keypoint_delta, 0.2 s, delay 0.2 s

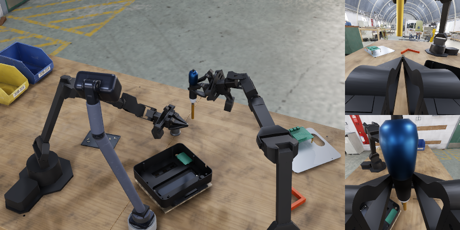R 58 934 1318, -88 34 33, 34 -1 94, 29. L 32 1123 1323, 91 7 -41, -41 1 -91, 2. Camera 1282, -1 63 78, 100 2 0

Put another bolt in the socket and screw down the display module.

R500500500502500505498500495 L512487497504494509500495501
